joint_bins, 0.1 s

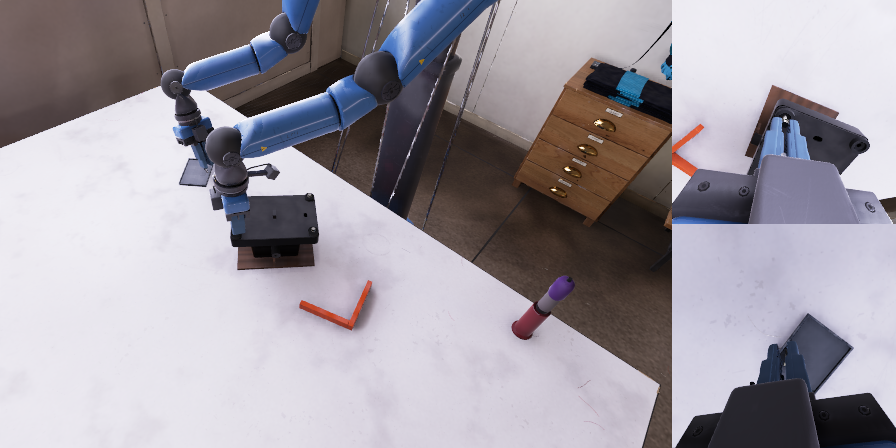R joints 27 12 65 18 -86 -117, 451 -330 44, 2 34 -94, 100 -6 0, 10. L joints -25 38 43 0 -80 -5, 588 -16 130, 0 0 -100, -50 -87 0, 7. Torso joints 804. Base. Camera 935 494 835, -54 -38 -75, -65 75 9

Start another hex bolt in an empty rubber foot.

128 128 128 128 128 128 26 128 128 128 128 128 139 0 128 128 128 128
